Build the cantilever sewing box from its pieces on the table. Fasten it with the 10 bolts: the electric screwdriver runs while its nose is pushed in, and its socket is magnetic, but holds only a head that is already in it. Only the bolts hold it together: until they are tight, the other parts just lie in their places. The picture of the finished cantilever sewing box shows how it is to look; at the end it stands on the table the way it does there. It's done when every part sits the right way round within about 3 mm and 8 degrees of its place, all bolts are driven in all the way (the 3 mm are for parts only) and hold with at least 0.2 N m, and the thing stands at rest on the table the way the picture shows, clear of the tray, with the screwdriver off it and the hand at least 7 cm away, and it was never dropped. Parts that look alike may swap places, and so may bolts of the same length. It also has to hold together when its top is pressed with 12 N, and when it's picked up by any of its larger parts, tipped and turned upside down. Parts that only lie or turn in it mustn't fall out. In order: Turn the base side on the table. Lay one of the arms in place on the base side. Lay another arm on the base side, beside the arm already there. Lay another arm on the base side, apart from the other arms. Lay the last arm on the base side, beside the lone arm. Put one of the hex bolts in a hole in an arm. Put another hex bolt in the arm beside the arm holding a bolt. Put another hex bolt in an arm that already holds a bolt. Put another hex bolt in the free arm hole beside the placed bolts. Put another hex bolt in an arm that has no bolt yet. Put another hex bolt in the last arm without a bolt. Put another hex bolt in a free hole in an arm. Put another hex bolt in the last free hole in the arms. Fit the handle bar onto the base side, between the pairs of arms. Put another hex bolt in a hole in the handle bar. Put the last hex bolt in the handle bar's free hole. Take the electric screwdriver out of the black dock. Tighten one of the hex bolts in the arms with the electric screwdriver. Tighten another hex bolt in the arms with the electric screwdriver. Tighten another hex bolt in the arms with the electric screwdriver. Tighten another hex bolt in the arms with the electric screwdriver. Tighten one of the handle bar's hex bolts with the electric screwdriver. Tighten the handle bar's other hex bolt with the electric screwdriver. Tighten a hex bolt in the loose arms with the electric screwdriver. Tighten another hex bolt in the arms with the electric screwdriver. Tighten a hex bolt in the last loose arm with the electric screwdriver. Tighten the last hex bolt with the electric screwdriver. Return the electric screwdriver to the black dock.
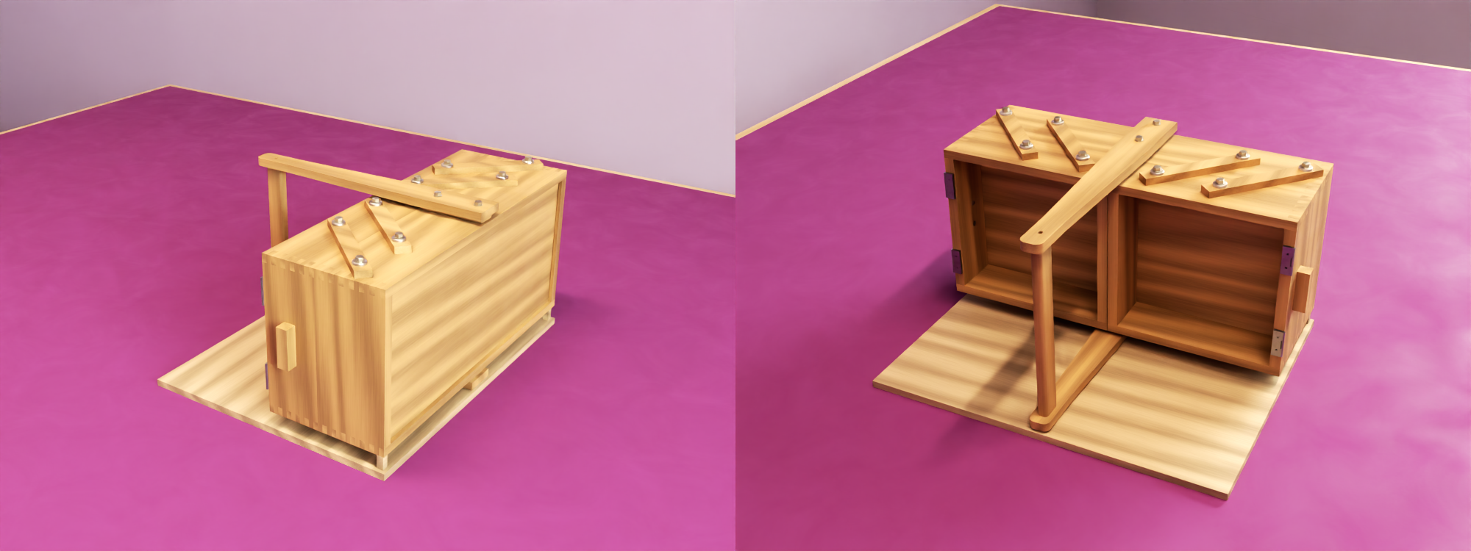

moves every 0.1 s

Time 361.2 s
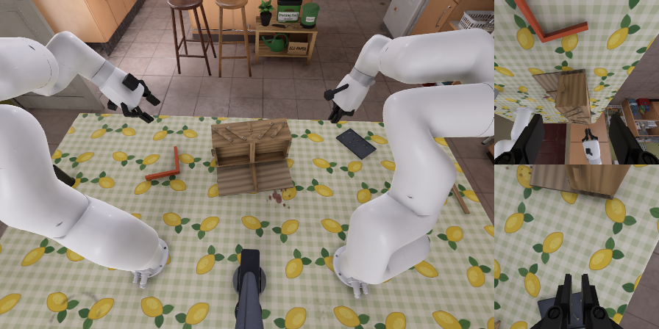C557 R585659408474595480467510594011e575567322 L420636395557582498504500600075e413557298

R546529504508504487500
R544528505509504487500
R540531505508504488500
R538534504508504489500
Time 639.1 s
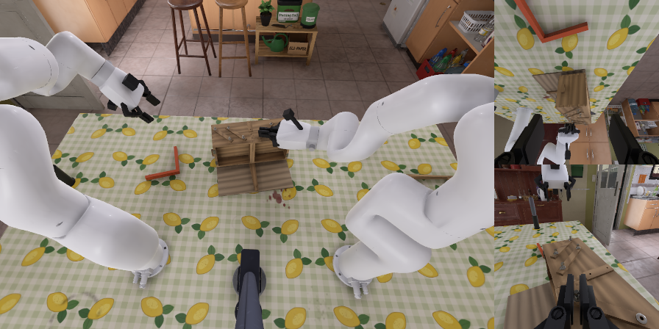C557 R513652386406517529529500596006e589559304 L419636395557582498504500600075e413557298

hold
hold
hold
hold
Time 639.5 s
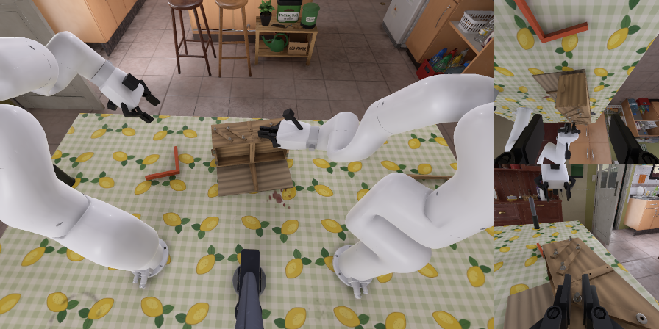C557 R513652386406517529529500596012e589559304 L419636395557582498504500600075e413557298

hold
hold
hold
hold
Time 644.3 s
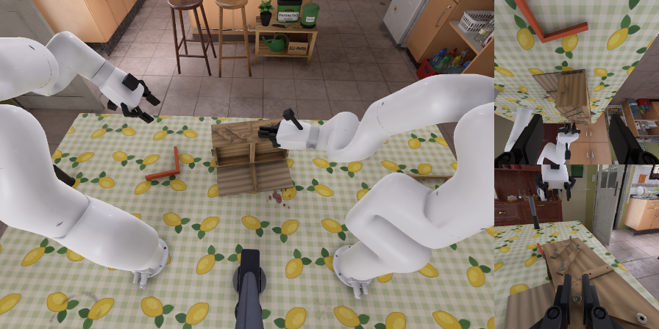C557 R513652386406517529529500596012e589559304 L419636395557582498504500600075e413557298

hold
hold
hold
hold
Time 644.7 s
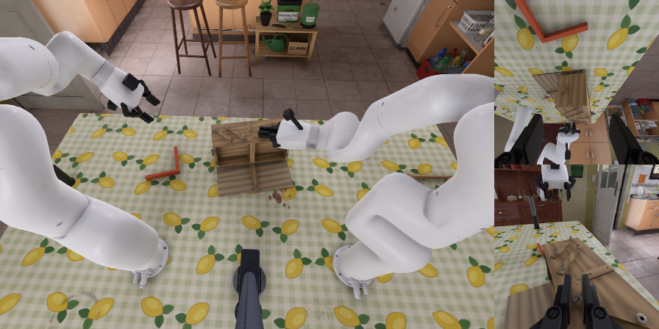C557 R513652386406517529529500596012e589559304 L419636395557582498504500600075e413557298

hold
hold
hold
hold
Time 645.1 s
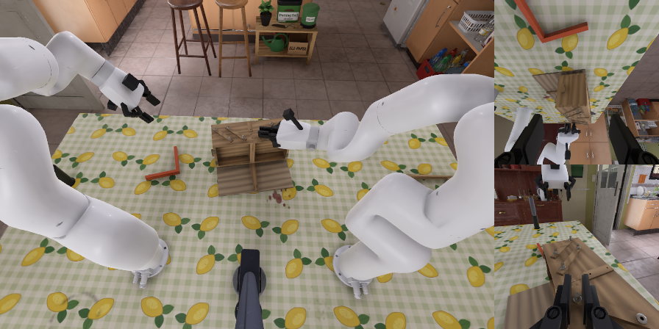C557 R513652386406517529529500596012e589559304 L419636395557582498504500600075e413557298

hold
hold
hold
hold
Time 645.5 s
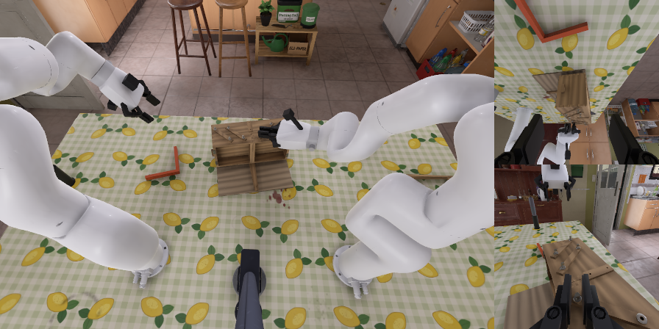C557 R513652386406517529529500596012e589559304 L419636395557582498504500600075e413557298

hold
hold
hold
hold
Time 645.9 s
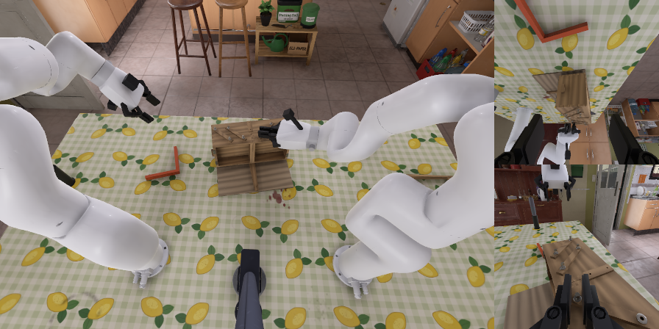C557 R513652386406517529529500596012e589559304 L419636395557582498504500600075e413557298

hold
hold
hold
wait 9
R500499500
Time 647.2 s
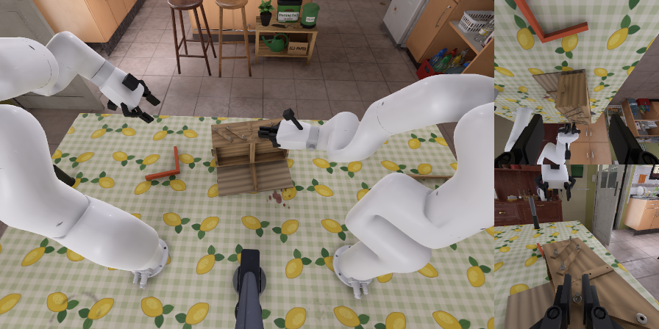C557 R513652386406517529529500596012e589559304 L419636395557582498504500600075e413557298

R501497500
R505492500500500499500
R512483500500500496500
R522476502501500492511
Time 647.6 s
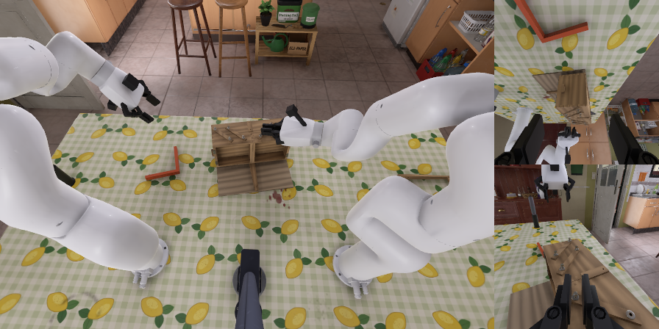C557 R516646386407521529529499596012e582558297 L419636395557582498504500600075e413557298

R534477505501499488500
R545484509501498485500
R549493511501497483500
R551499513501497481500
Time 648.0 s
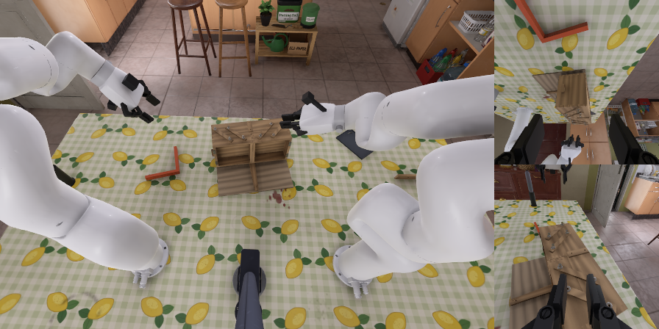C557 R534641389413541527526491596023e569558285 L419636395557582498504500600075e413557298

R552502515501496480500
R551504515501495481500
R554508515500495480500
R554513513500496480500
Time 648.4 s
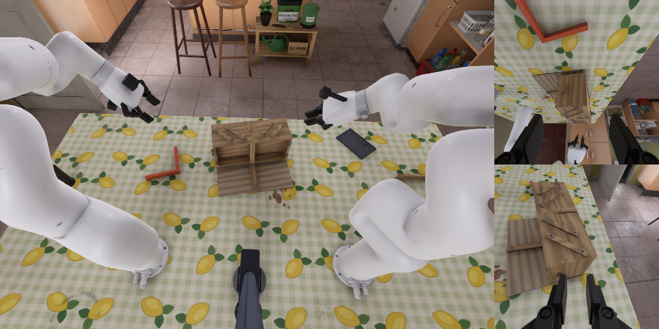C557 R556644395426563523516484597023e574557289 L419636395557582498504500600075e413557298

R551517513500495481500
R552521513499495481500
R550521512499494481500
R549522512499494481500
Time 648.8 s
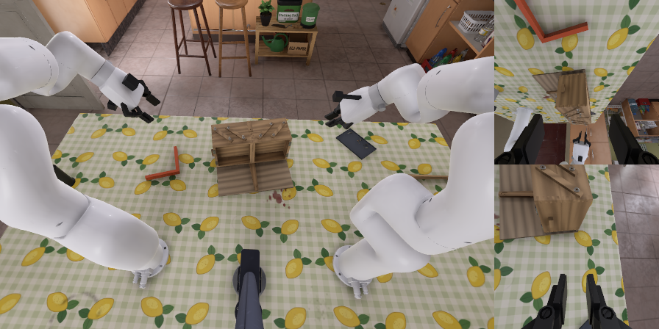C557 R575651399441579518506482598023e585557296 L419636395557582498504500600075e413557298

R546523511499494481500
R546525512498493481500e533507516
R547526511498493480500
R549528511497494481500
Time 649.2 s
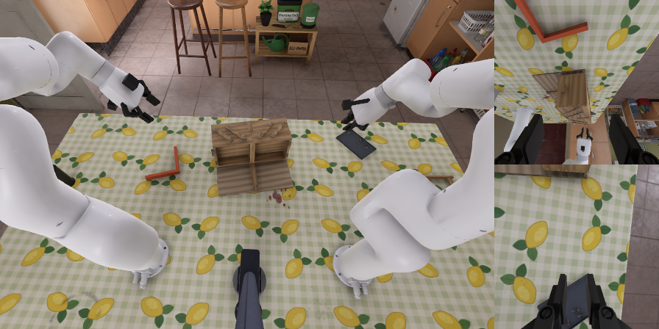C557 R598663404466593511490485598023e598560302 L419636395557582498504500600075e413557298

R546528512497493481500
R545531512496493481500
R541531513496492482500
R535530511496493484500
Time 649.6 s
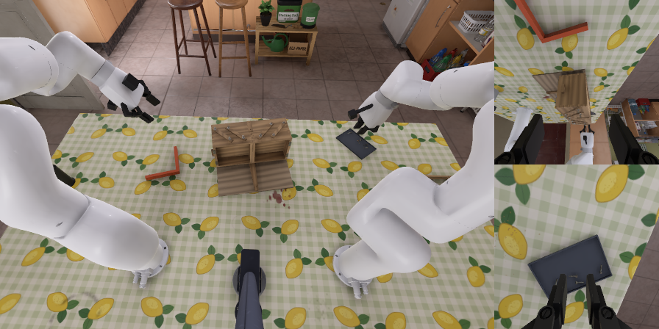C557 R614673409486599504479493598023e608566312 L419636395557582498504500600075e413557298

R527528507497495487500
R515522504498497491500
R507515501499498495500
R503506500
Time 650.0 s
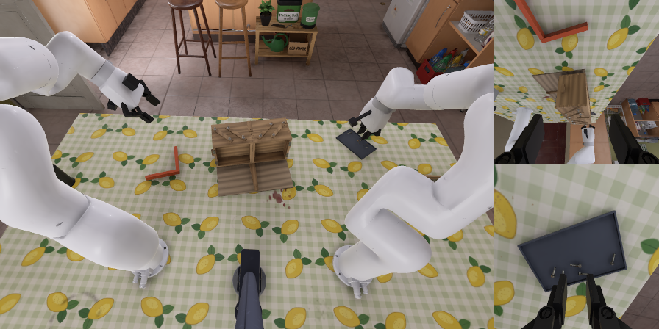C557 R623683411500600500473500596023e611571318 L419636395557582498504500600075e413557298

R500502500
hold
hold
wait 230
R500501500
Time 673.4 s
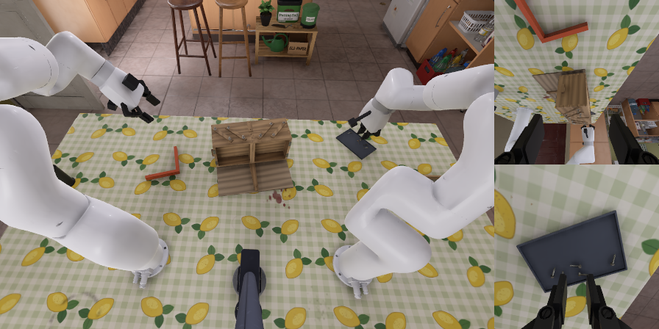C557 R623683411500600500473500596023e611571319 L419636395557582498504500600075e413557298

R499502499
R497506498
R495511498
R494514498500501500500
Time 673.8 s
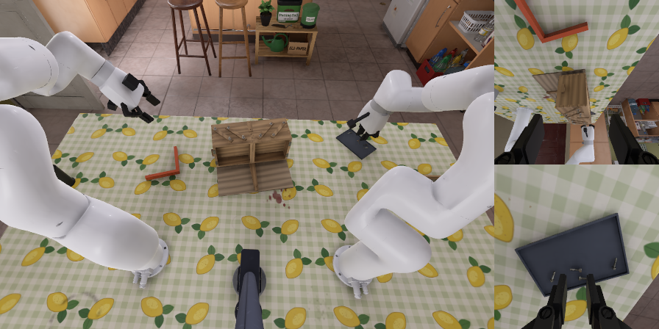C557 R622685410500600500473500596023e611572319 L419636395557582498504500600075e413557298

R494515498
R495512499
R497511499
R500507499500500499500
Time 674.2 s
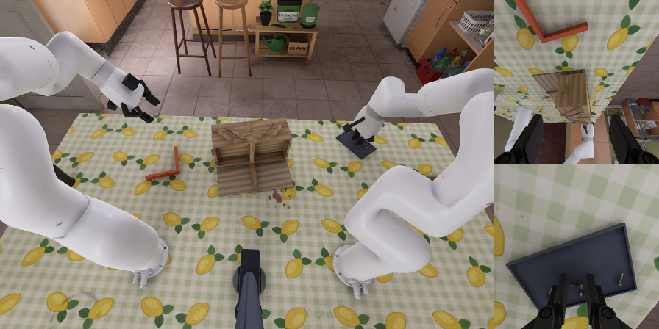C557 R620690410500600500474500597023e612573321 L419636395557582498504500600075e413557298

R500506500
R500505501
R501504500
R501502500
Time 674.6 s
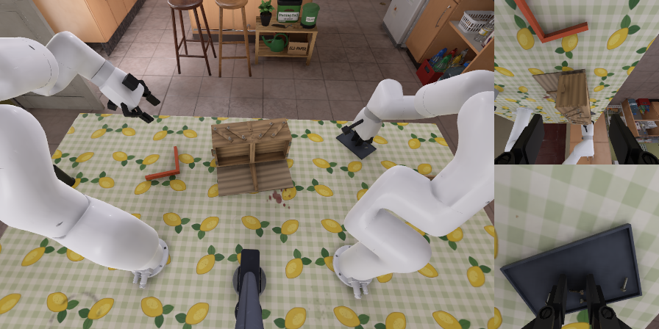C557 R620693410500600500474500597023e612574322 L419636395557582498504500600075e413557298

R500502500
R500502500
hold
R500501500500500500490
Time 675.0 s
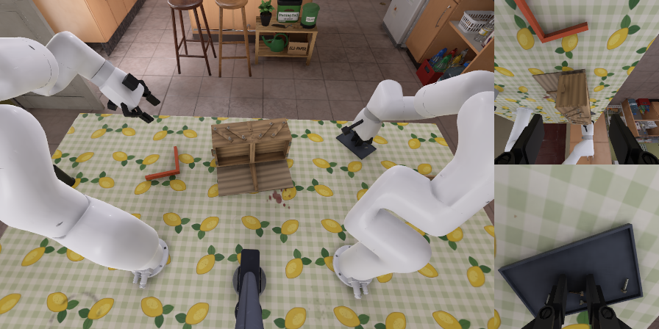C557 R620694410500600500474500597023e612574322 L419636395557582498504500600075e413557298

R500498500500500500490
R500498500500500500490
hold
R500503500500500500483
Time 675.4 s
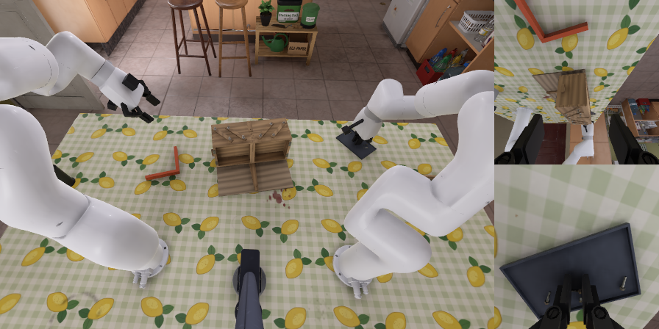C557 R620693410501600500474500597012e612574322 L419636395557582498504500600075e413557298

hold
R500504499
hold
hold
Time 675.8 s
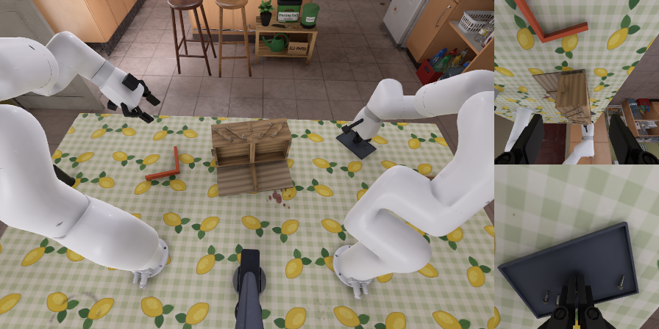C557 R620693411501600501474500597002e612574322 L419636395557582498504500600075e413557298

hold
hold
hold
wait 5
R500506497499500501517
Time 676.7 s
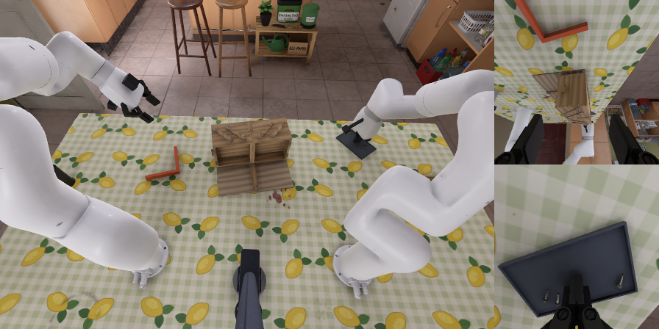C557 R620692411501600501474499597000e612574322 L419636395557582498504500600075e413557298

hold
hold
R499507496
hold
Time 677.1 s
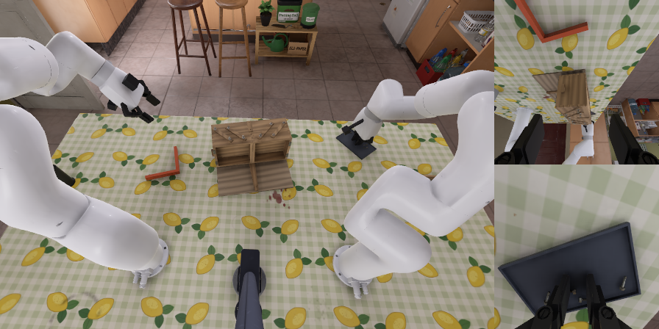C557 R620693410501600500474500597022e612574322 L419636395557582498504500600075e413557298

hold
R499503499
hold
hold
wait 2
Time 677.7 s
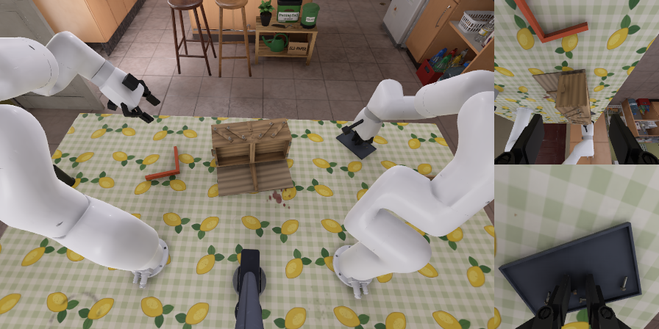C557 R620693410501600500474500597022e612574322 L419636395557582498504500600075e413557298

hold
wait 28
R499502499
R500500499
R501495499
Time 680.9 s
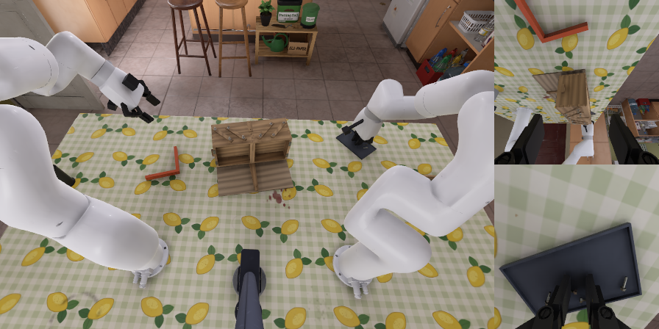C557 R620693410500600500474500597022e612574322 L419636395557582498504500600075e413557298

R503487500
R505479503
R506475505
R506481502
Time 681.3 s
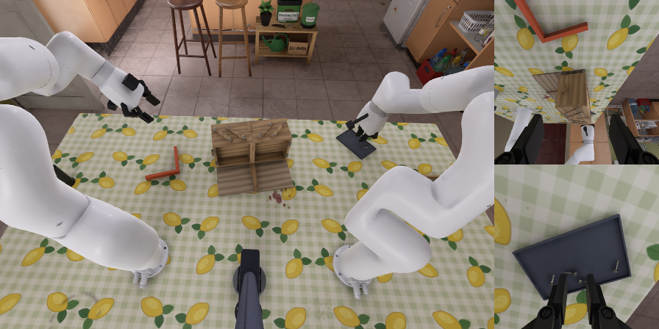C557 R622685410500600500474500597023e611572319 L419636395557582498504500600075e413557298

R505489502
R502496501
hold
hold
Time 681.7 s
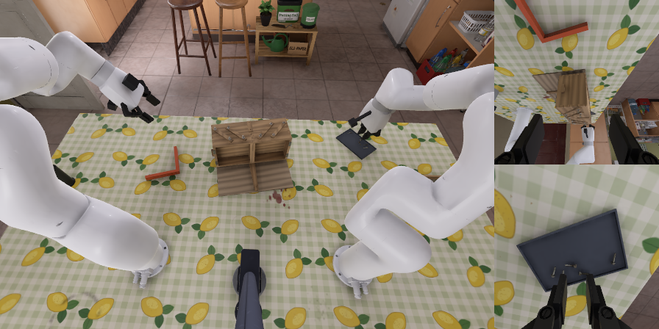C557 R623683411500600500474500597023e611571319 L419636395557582498504500600075e413557298

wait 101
R499501499
R498504498
R497509496
R496513495
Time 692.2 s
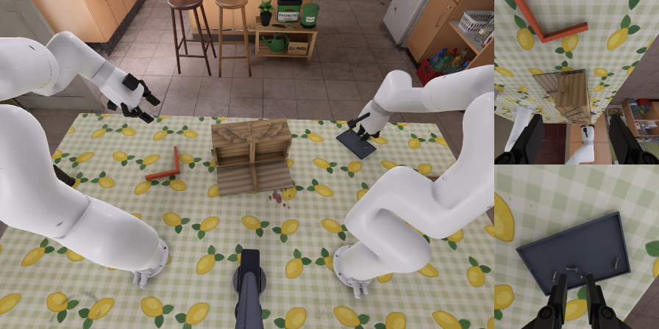C557 R622685410500600500474500597023e611571319 L419636395557582498504500600075e413557298

R496516494
R497514496
R499511496
R499509497
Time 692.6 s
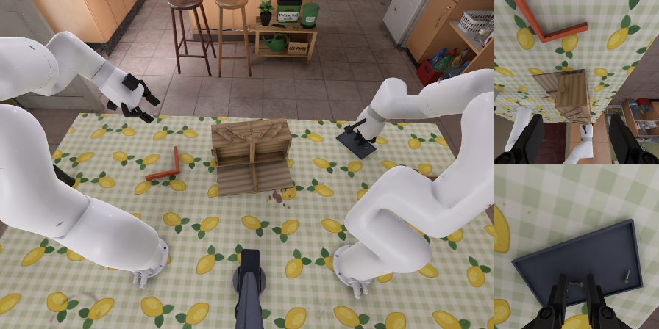C557 R621691408500600500474500597023e611572320 L419636395557582498504500600075e413557298

R499508499
R499506500
R500504500
R500502500
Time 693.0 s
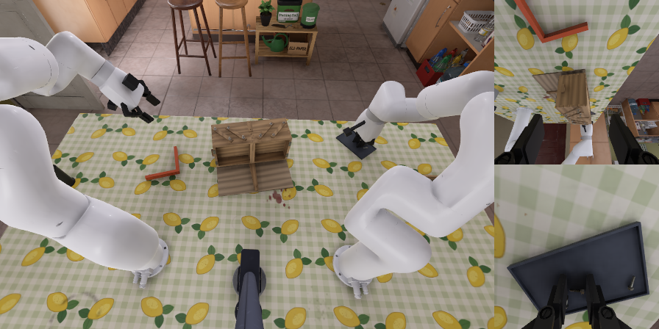C557 R621693408500600500474500597023e612573321 L419636395557582498504500600075e413557298

R500502500
hold
R500501500
R500501500500501500490
R500501500500501500490
